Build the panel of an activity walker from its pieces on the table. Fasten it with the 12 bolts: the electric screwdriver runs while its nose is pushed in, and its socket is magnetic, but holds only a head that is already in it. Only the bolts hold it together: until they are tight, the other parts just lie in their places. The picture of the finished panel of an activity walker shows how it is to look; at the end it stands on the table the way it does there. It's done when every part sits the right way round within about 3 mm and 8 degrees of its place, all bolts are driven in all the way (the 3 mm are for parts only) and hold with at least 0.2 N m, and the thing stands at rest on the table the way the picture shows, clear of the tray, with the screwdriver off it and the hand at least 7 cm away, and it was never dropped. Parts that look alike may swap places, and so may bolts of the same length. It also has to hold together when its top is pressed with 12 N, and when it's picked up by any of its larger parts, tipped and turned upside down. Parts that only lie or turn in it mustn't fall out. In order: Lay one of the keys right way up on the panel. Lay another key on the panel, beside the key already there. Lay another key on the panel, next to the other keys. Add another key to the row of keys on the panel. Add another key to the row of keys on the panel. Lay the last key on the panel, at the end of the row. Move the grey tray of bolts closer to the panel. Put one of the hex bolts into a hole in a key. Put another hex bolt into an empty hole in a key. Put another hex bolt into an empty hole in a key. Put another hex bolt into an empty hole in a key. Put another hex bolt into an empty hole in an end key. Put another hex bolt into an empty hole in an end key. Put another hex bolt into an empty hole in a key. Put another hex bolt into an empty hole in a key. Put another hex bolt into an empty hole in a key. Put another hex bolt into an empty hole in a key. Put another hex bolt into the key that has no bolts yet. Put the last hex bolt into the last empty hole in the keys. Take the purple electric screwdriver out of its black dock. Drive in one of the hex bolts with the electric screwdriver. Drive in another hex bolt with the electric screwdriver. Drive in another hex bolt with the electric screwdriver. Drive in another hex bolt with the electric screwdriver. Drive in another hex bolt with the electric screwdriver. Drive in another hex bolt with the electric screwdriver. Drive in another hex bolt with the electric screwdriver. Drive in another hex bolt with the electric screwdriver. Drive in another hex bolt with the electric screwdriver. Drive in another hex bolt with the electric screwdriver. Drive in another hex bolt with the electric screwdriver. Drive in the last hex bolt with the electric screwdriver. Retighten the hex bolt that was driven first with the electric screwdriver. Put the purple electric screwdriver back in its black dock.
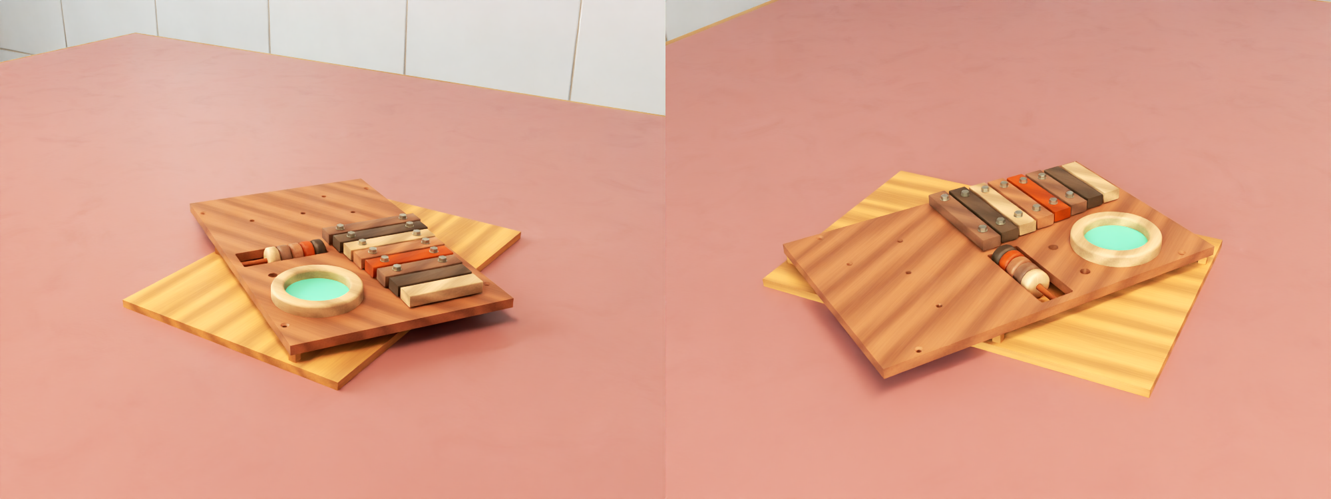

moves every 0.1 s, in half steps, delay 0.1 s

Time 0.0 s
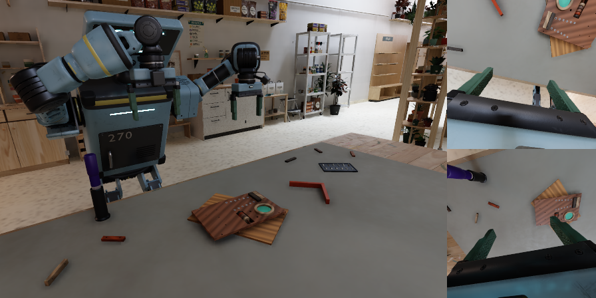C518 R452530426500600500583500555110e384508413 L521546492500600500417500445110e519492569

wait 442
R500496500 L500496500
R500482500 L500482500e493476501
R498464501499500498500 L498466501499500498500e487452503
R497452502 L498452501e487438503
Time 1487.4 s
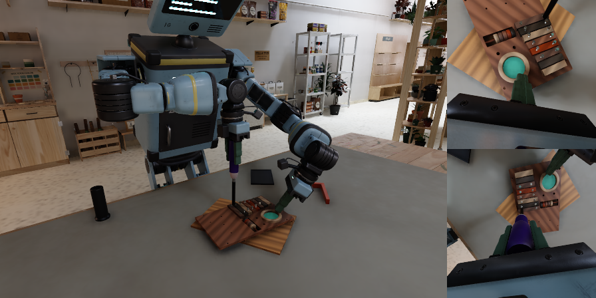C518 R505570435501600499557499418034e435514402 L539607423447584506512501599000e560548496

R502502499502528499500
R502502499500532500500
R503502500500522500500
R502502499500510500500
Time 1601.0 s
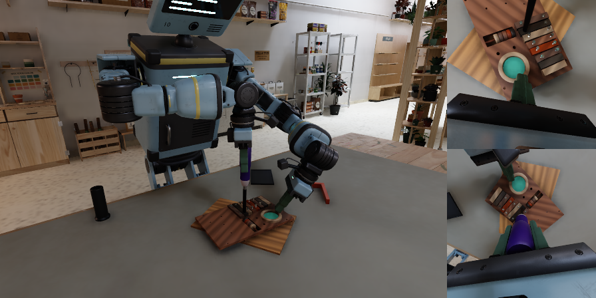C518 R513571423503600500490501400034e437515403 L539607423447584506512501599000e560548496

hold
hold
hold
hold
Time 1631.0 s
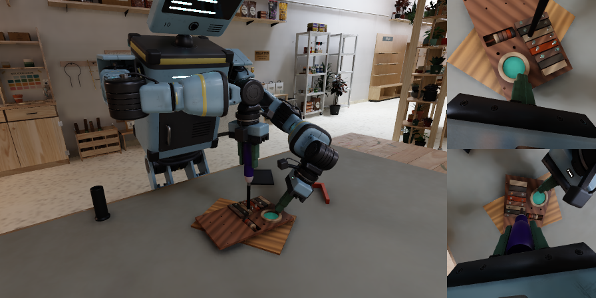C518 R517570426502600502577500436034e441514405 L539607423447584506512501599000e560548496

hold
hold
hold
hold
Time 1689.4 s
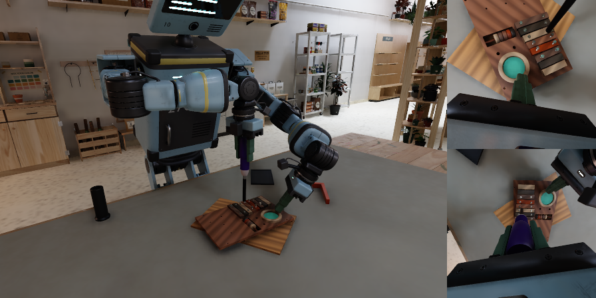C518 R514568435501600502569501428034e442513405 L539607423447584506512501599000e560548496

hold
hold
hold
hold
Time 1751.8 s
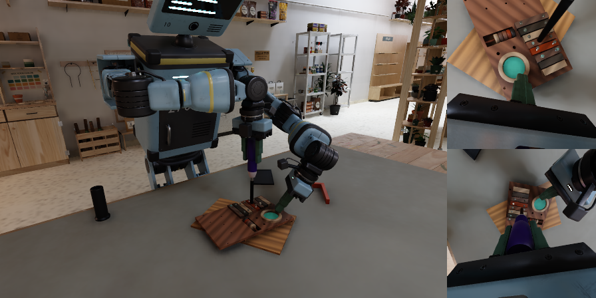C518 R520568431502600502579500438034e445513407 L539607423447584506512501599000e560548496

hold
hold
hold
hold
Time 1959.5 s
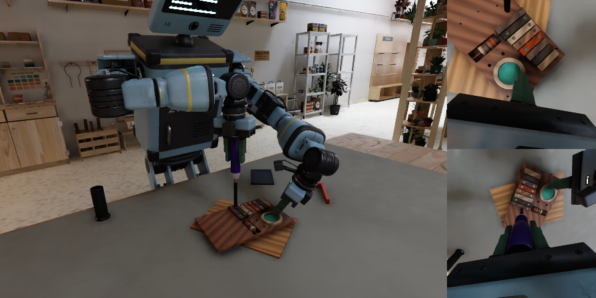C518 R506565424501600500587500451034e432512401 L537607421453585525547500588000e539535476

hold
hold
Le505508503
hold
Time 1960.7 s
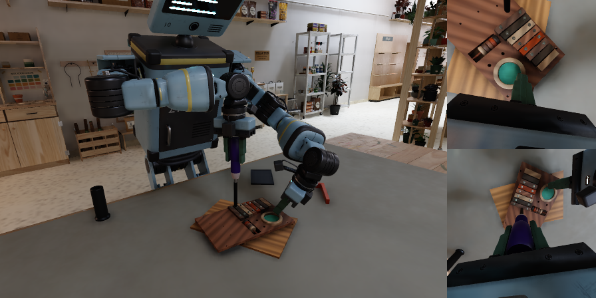C518 R506565424501600500587500451034e432512401 L537607421453585525547500588000e539536476

hold
hold
hold
hold
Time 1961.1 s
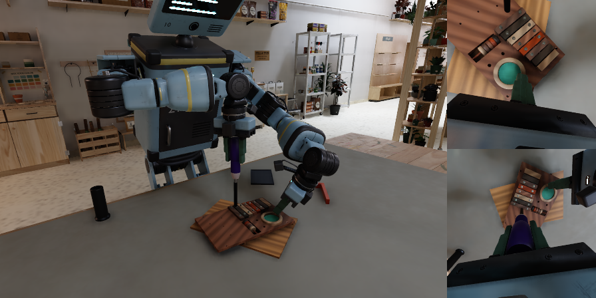C518 R506565424501600500587500451034e432512401 L537607421453585525547500588000e539536476

hold
hold
hold
hold
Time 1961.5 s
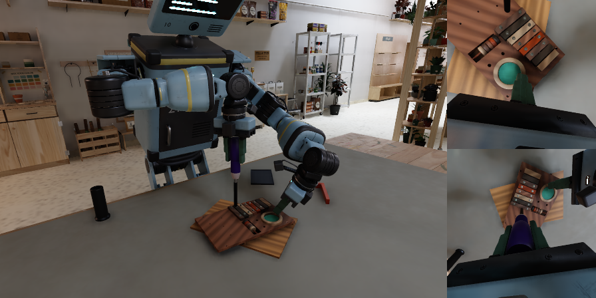C518 R506565424501600500587500451034e432512401 L537607421453585525547500588000e539536476

hold
hold
hold
hold
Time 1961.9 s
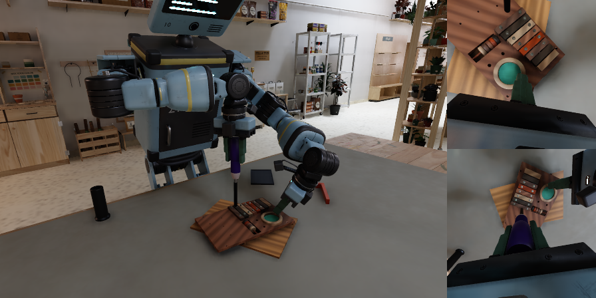C518 R506565424501600500587500451034e432512401 L537607421453585525547500588000e539536476

hold
hold
hold
hold
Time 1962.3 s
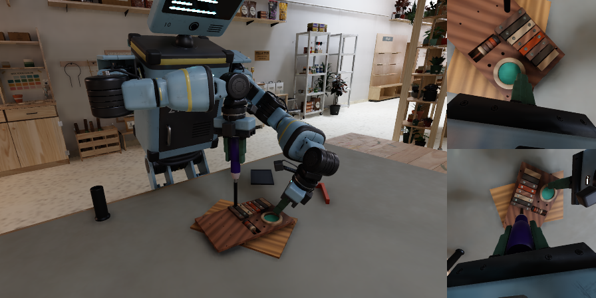C518 R506565424501600500587500451034e432512401 L537607421453585525547500588000e539536476

hold
hold
hold
hold
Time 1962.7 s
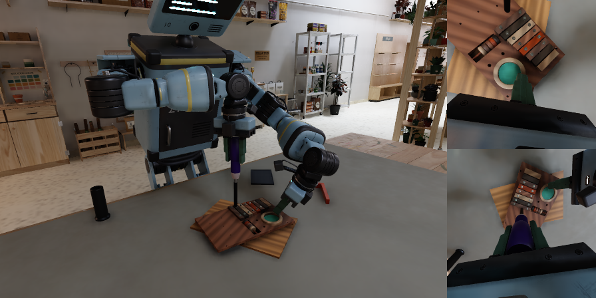C518 R506565424501600500587500451034e432512401 L537607421453585525547500588000e539536476

hold
hold
hold
hold
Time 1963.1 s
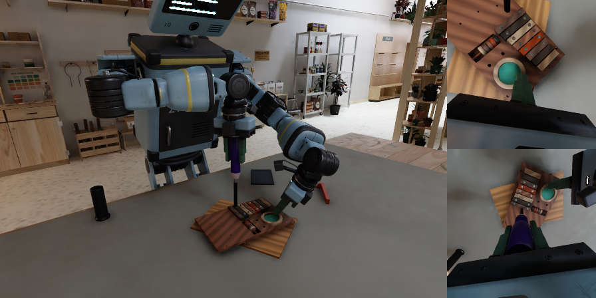C518 R506565424501600500587500451034e432512401 L537607421453585525547500588000e539536476

hold
hold
hold
hold
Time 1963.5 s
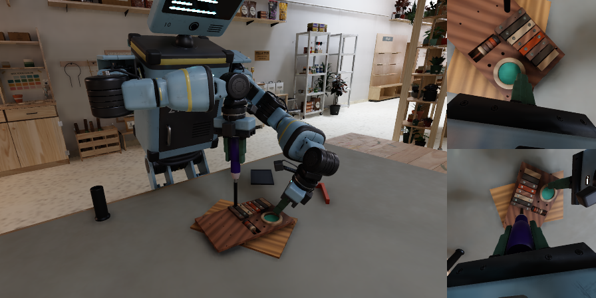C518 R506565424501600500587500451034e432512401 L537607421453585525547500588000e539536476

hold
hold
hold
hold
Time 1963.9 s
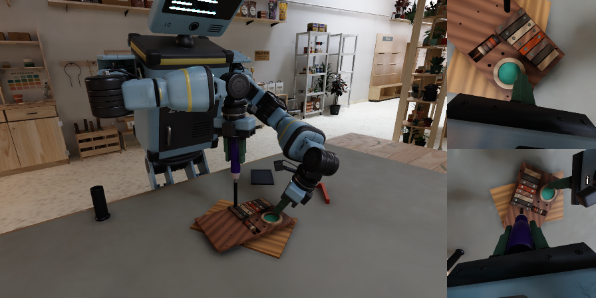C518 R506565424501600500587500451034e432512401 L537607421453585525547500588000e539536476

hold
hold
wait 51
R500500497
R499504493
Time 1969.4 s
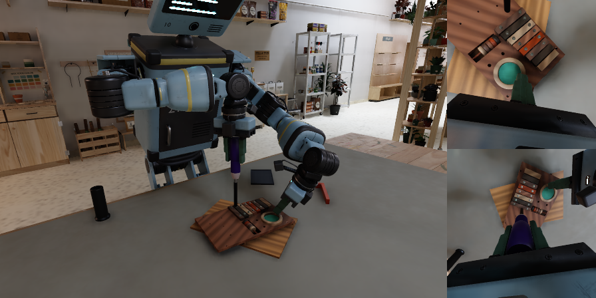C518 R506565424501600500587499451034e432512401 L537607421453585525547500588000e539536476

R500508487
R501510482
R499510480
R500506484500502500500
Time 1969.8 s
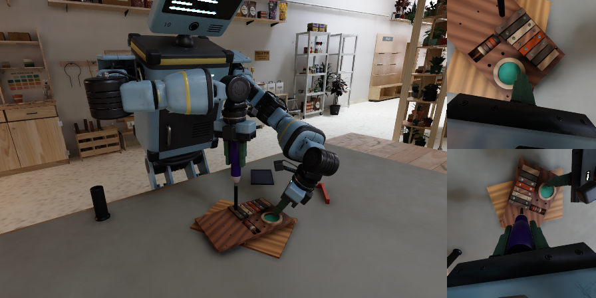C518 R506567421501600500587500451034e432513401 L537607421453585525547500588000e539536476

R501504492
hold
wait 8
R499498498
hold
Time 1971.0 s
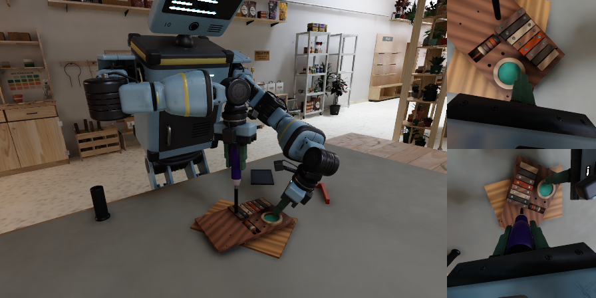C518 R506568419501600500587500451034e431513401 L537607421453585525547500588000e539536476

R500498500
hold
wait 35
R503500500
R507502499
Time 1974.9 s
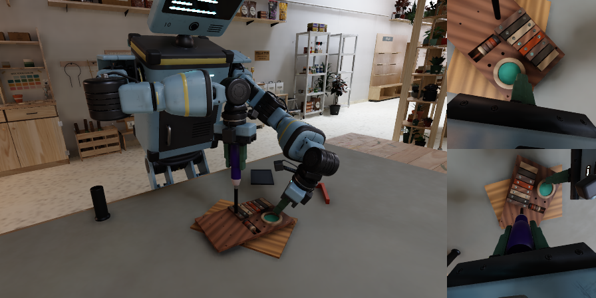C518 R506568419501600500587500451034e431513401 L537607421453585525547500588000e539536476

R510504500
R514506499
R514508502
R508506501
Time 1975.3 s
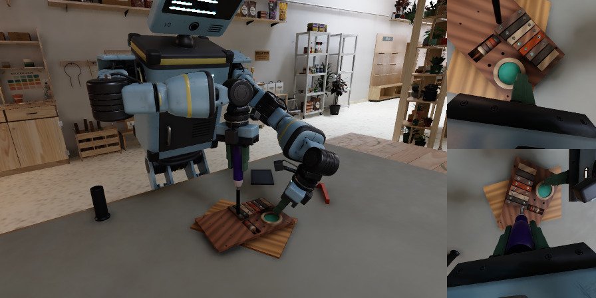C518 R509570419501600500587500451034e434514402 L537607421453585525547500588000e539536476

R504502499
R502502499
R500502500
R500502500
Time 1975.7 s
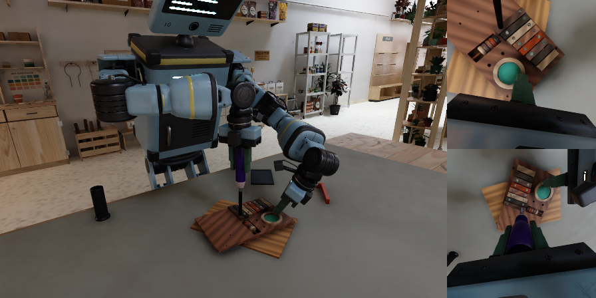C518 R510571419500600500587500451034e435514402 L537607421453585525547500588000e540536476

hold
hold
hold
hold
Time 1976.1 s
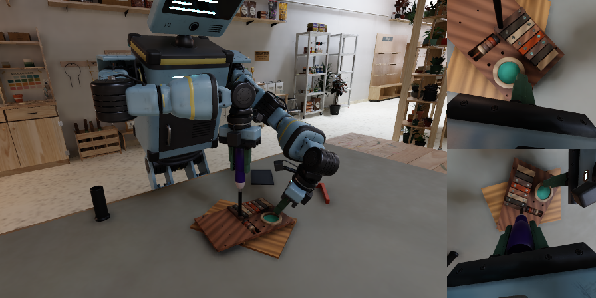C518 R510571420500600500587500451034e434515402 L537607421453585525547500588000e540536476

hold
hold
hold
hold
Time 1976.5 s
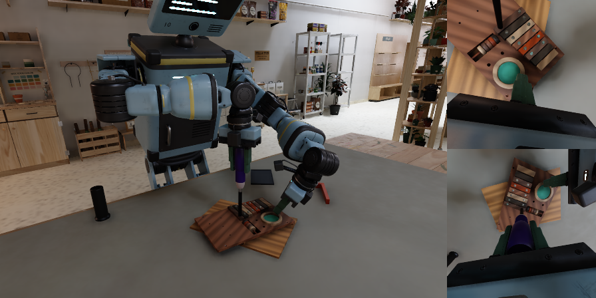C518 R510571420500600501587500451034e434515402 L537607421453585525547499588000e540536476

hold
hold
hold
R502500499498500501500
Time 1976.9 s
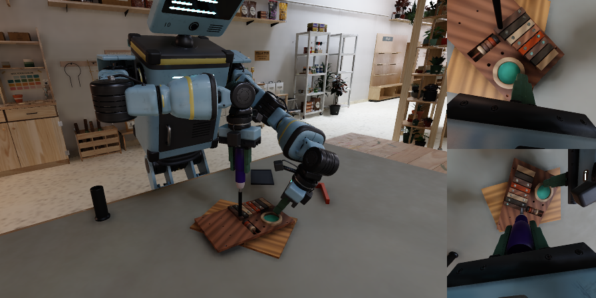C518 R510571420501600500587500451033e434515402 L537607421453585525547499588000e540536476

hold
hold
hold
hold
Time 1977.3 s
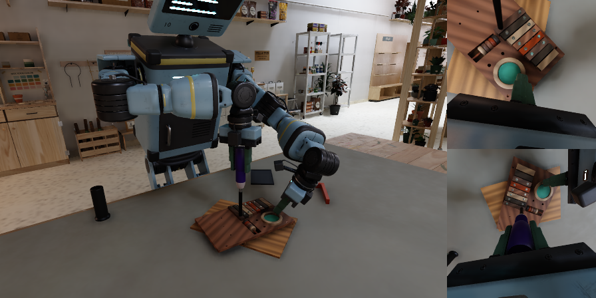C518 R510571419500600499587500451034e435514402 L537607421453585525547500588000e540536476

hold
hold
hold
hold
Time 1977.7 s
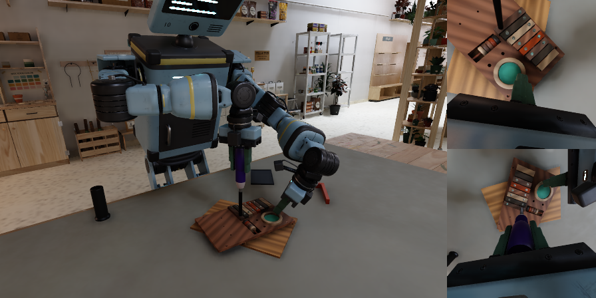C518 R510571420500600500587500451034e435514402 L537607421453585525547500588000e540536476

hold
hold
hold
hold
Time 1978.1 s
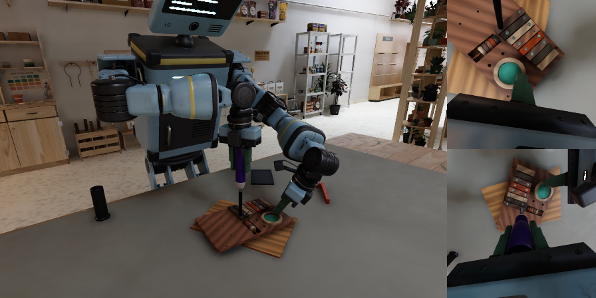C518 R510571420500600500587500451034e435514402 L537607421453585525547500588000e540536476

hold
hold
hold
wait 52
R499502498500494500500
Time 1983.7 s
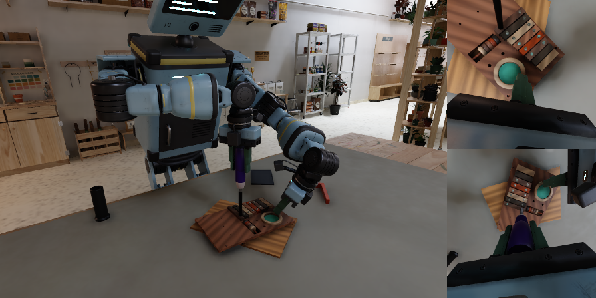C518 R510571420500600500587500451034e435514402 L537607421453585525547500588000e540536476

R499502498500482500500
R499502498500482500500
R500502500500504500500
R502502499500524500500
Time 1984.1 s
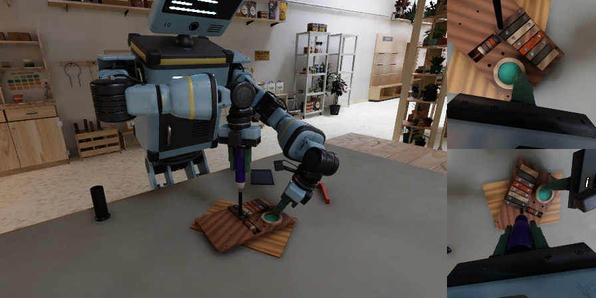C518 R510571419501600500590500456034e434514402 L537607421453585525547500588000e540536476

R502502499500532500500
R502502499500526500500
R500502500498514501500
hold
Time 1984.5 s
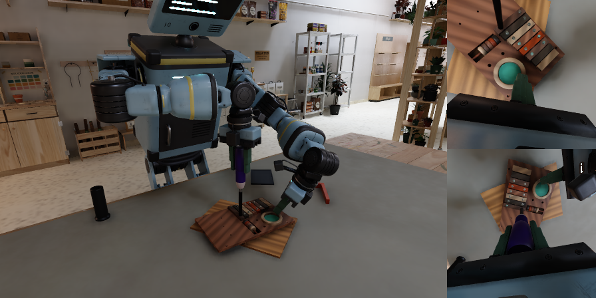C518 R510571419501600500581500441034e434515402 L537607421453585525547500588000e540536476

hold
hold
hold
hold
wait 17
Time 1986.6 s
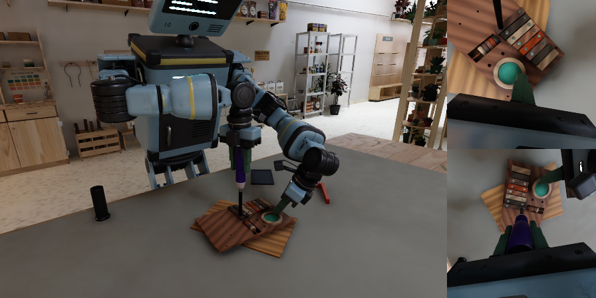C518 R510571419501600500580499440034e434515402 L537607421453585525547500588000e540536476

hold
hold
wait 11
R502498499
R500494500
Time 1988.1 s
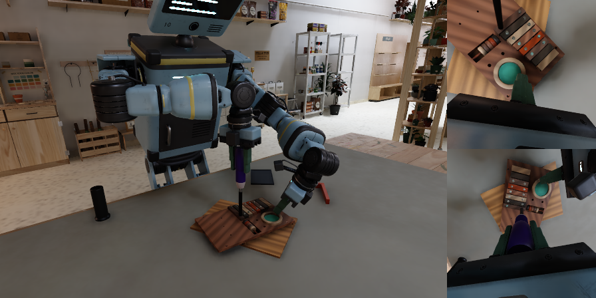C518 R510571419501600500580499440034e434515402 L537607421453585525547500588000e540536476

R497492500
R493490501
R487490500
R487490500
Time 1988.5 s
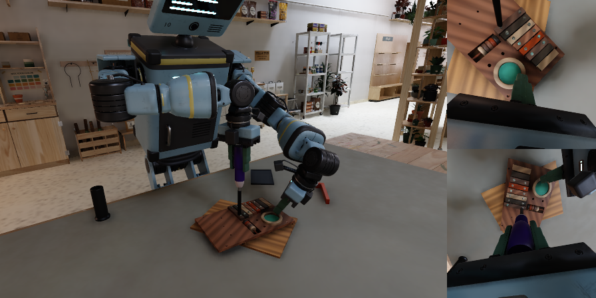C518 R508569420500600499580500441034e433514402 L537607421453585525547500588000e540536476

R490492500
R493494501
hold
hold
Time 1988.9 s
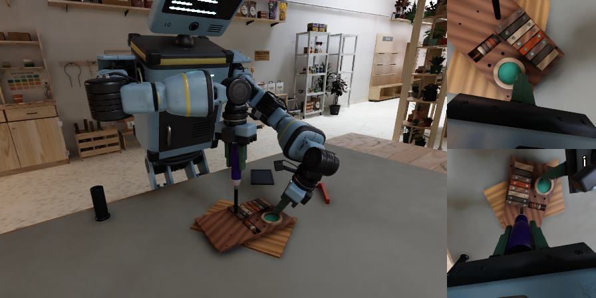C518 R506568420500600499580500440034e432513401 L537607421453585525547499588000e540536476

hold
hold
hold
hold
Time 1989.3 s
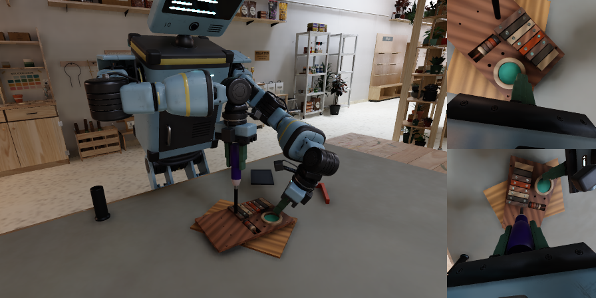C518 R507568420500600500580500440034e432513401 L537607421453585525547500588000e540536476

hold
R500498500
hold
hold
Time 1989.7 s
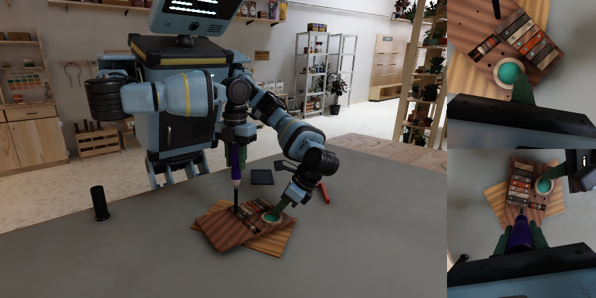C518 R507568420500600500580500441034e432513401 L537607421453585525547500588000e540536476

hold
hold
hold
hold
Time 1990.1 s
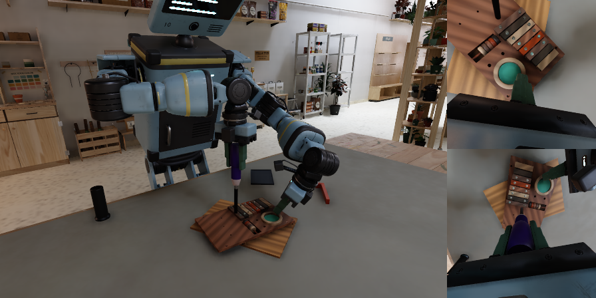C518 R507568420500600500580500440034e432513401 L537607421453585525547500588000e540536476

hold
hold
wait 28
R500498500500496500500
R500500500500492500500
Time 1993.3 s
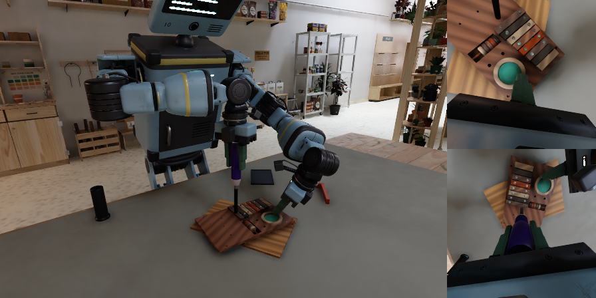C518 R507568420500600500581500441034e432513401 L537607421453585525547500588000e540536476

R502500499500488500500
R502498499500488500500
R502498499500492500500
R500498500
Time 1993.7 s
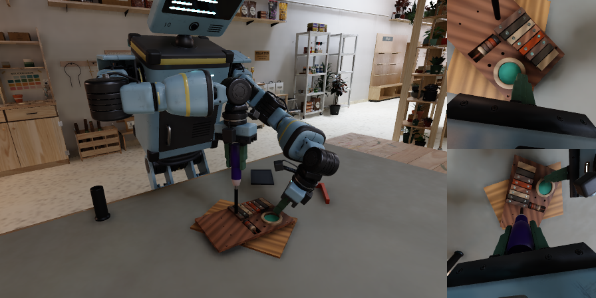C518 R507568419500600499585500448034e432513401 L537607421453585525547500588000e540536476

hold
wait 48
R502500499
R507502499
R511506501
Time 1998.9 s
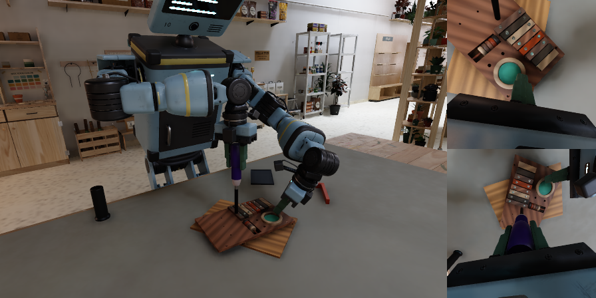C518 R507568419500600499585500448034e432513401 L537607421453585525547500588000e540536476

R514508502
R513506500
R509504498
R504504499
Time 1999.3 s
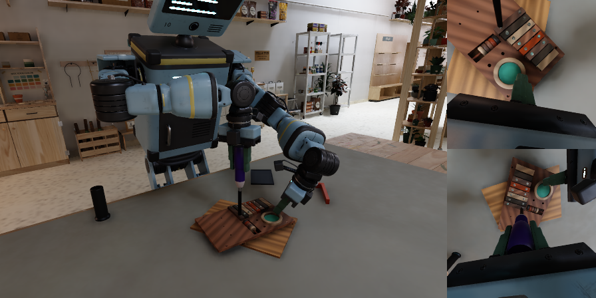C518 R510570420500600500585500448034e435514402 L537607421453585525547500588000e540536476

hold
R500502500
R500502500
hold
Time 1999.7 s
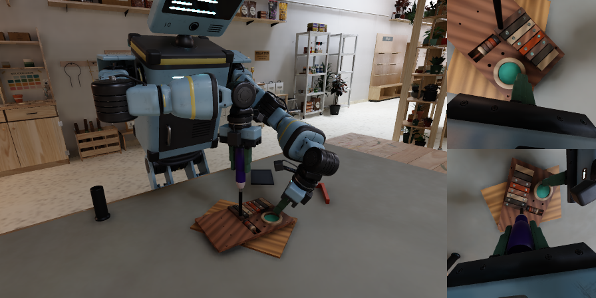C518 R510571420500600500585500448034e435515402 L537607421453585525547500588000e540536476

hold
hold
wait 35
R499502498500496500500
R499502498500484500500
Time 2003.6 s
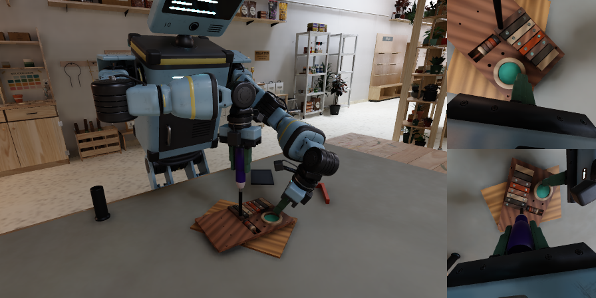C518 R510571420500600500586499449034e435515402 L537607421453585525547500588000e540536476

R499502498500480500500
R500502500500500500500
R502502499500522500500
R503502500500532500500
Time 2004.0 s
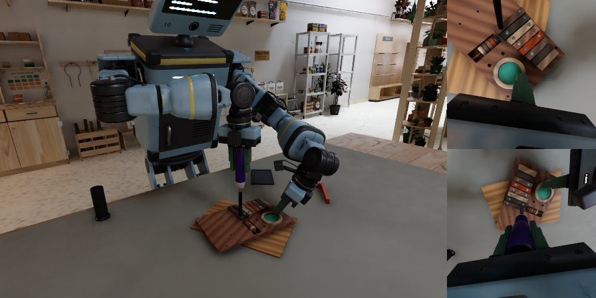C518 R510571420501600500588499452034e434515402 L537607421453585525547500588000e540536476

R502500499500528500500
R502500499500516500500
hold
hold
